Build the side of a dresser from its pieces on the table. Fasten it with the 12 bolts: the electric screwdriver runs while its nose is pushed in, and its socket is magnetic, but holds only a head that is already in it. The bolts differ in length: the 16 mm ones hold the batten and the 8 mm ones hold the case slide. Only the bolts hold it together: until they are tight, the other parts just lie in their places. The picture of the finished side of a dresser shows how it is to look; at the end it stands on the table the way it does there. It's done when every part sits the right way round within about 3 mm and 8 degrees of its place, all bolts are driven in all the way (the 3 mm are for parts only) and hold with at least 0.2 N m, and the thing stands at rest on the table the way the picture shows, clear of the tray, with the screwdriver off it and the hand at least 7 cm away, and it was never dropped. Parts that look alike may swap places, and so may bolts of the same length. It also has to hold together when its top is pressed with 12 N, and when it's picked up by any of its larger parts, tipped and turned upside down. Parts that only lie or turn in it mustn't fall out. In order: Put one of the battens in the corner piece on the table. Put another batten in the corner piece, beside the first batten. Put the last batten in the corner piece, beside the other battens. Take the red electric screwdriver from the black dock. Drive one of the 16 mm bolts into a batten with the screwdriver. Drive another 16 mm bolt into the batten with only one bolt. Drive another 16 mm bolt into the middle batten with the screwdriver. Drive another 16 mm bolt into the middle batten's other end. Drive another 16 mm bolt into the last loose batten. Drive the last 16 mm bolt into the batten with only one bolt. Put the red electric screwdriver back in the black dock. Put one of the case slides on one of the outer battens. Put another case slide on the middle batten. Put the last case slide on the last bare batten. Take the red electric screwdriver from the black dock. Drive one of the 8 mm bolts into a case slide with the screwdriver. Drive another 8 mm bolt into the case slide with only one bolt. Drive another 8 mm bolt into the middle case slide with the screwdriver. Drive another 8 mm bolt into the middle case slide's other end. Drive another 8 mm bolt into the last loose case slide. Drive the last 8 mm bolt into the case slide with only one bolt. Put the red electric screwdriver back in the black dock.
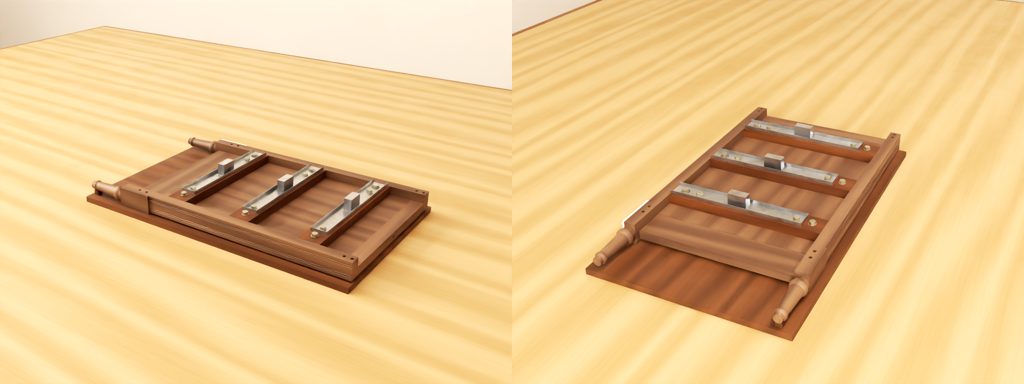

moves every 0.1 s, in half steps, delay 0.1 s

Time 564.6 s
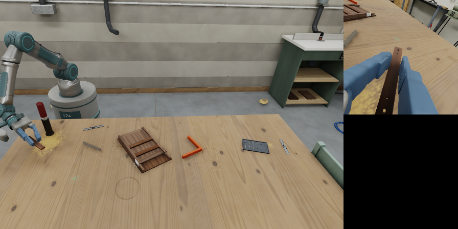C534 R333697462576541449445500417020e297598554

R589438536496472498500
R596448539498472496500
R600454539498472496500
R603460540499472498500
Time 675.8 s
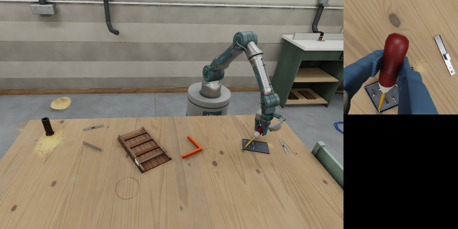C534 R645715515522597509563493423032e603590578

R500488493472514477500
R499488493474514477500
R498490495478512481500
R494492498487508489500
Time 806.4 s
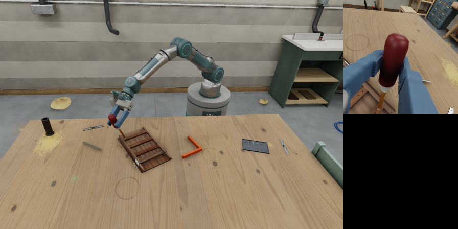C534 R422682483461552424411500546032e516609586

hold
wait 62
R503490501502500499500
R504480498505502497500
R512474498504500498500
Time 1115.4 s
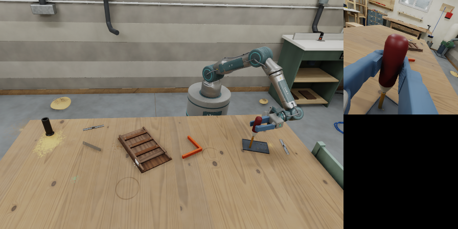C534 R612684495404516478478500598032e631613569

hold
R501502506
R502500519500502500500
R505500532500504498500
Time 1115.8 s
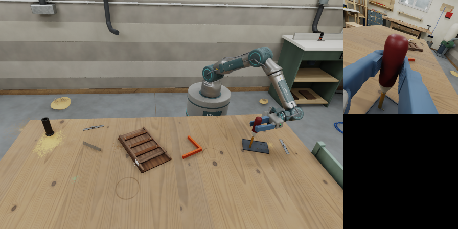C534 R612684496404516478478501598032e631613569

R506500540502504498500
R506502542502504498500
R506502542502504500500
R507500538502504500500
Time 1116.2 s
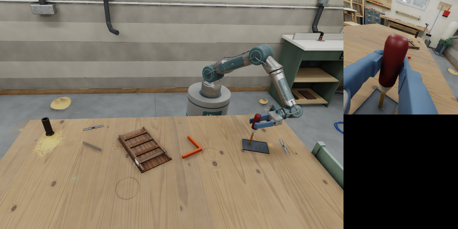C534 R614684503403516481481501598032e632611571

R504500533
R501498527
R499498516
hold
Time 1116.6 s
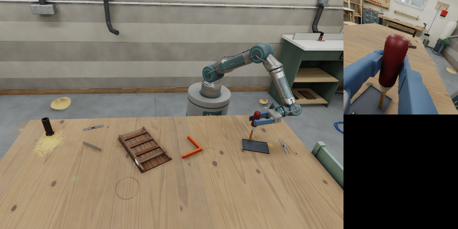C534 R615684509403516482482501598032e633609574

R498500502
R498498500
R498494500
R498492500
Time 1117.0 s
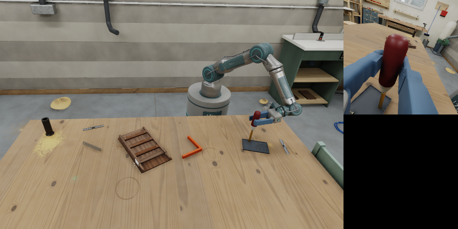C534 R615684509403516482482500598032e633609574

R500486502
R498482500500500498500
R493484493507500495500
R487490481516500493500
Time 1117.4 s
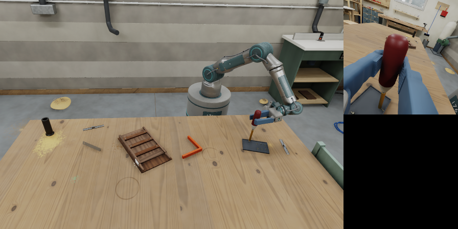C534 R615682508403517482482499598032e632608575

R482494468523500488500
R476498456530500484500
R467504446538498478500
R464514438543496473500
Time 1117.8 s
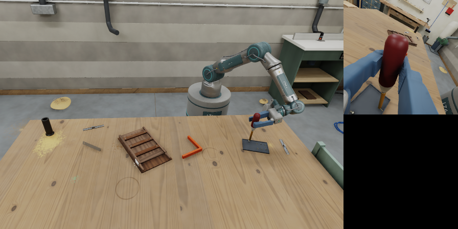C534 R610682499406532488481478596032e626607571

R463524436545492471500
R466534438545486467500
R470540442542482465500
R477544443540478463500
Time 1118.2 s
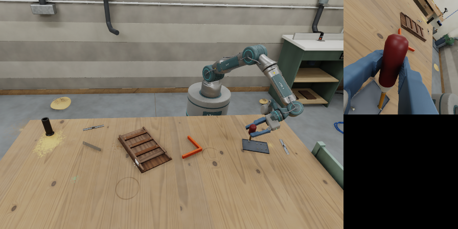C534 R603689486417555496466454582032e618610564

R484548447536474462500
R493550451532470461500
R502552454527466462500
R511550458523464462500
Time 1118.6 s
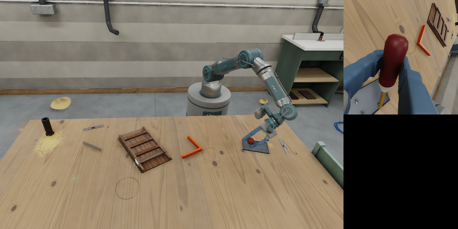C534 R602699476433574498441449563032e613613559

R518544467516464463500
R523534475510464468500
R523526482505470475500
R518518490503478483500
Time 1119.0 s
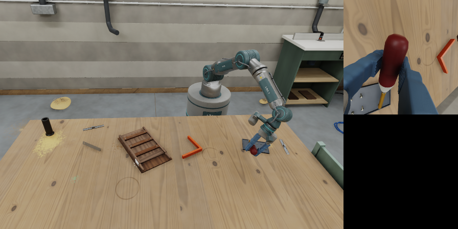C534 R606709468455589491416461537032e608613557

R510508496
R503498500
hold
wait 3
R498494501502500499500
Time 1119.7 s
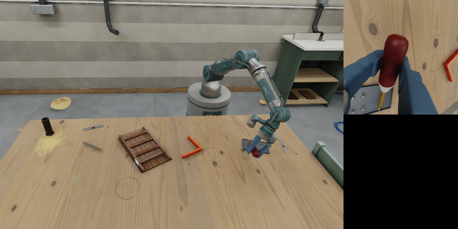C534 R608711467458590490413464533032e607613557

hold
hold
hold
hold
R500496503
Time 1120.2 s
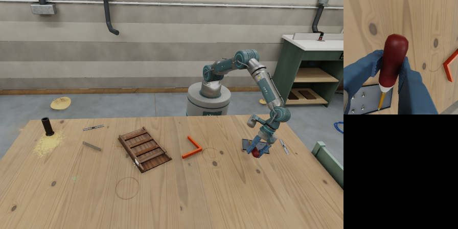C534 R608711467459591490413464533032e607613556

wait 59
R500500503499500498500
R500506503500498497500
R500508503500498497500
R498506504500500497500
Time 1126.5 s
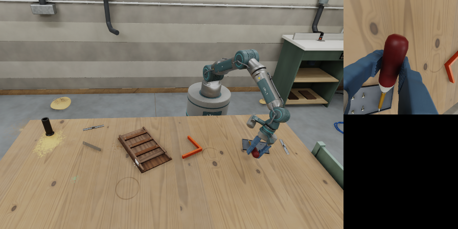C534 R608712467460591490412465532032e607613556

hold
R500496503
hold
hold
R500496503
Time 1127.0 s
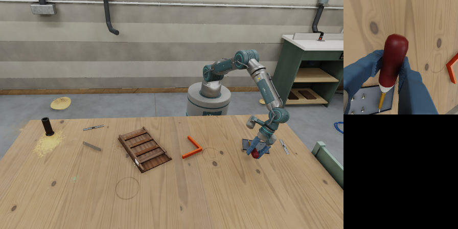C534 R608713468460591490412465532032e607613556

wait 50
R500496503500498497500
hold
R499496506499498498500
hold
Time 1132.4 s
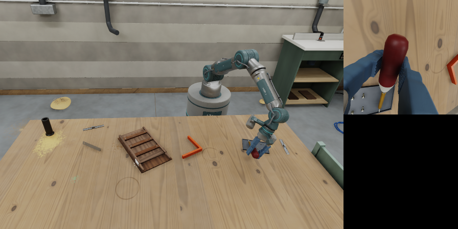C534 R608713468461592490411466531032e606613556

R500496507
R500496507
hold
R501496504500500497500
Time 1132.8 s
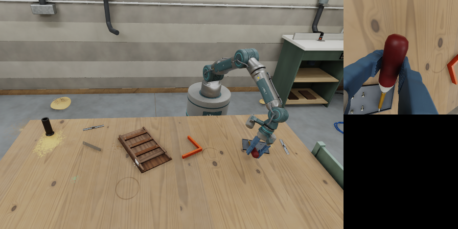C534 R608713469461591489411466531032e607612557

R501498504499496491500
R501498502497494482500
R500498500494492477500
R502500499496492479500
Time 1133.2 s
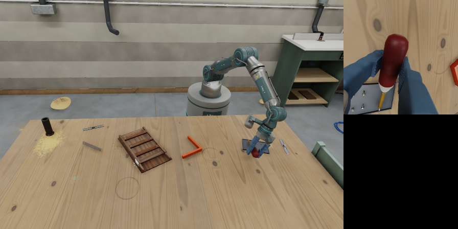C534 R609714469469594487408474529032e603608559

R498496501500498496500
R497494504504506516500
R496492506506512529500
R496490505505512532500
